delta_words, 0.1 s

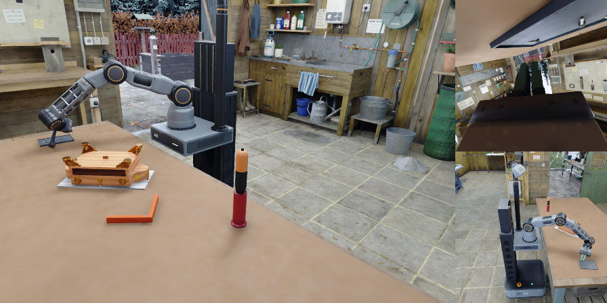R -779 493 1415, -14 52 84, -99 -8 -12, 6. Base. Camera 549, 1 39 92, 100 -3 0

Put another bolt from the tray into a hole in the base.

R right 38 up 20 near 33 tipnear 4 cw 8 tipleft 7 close 6 B500500500
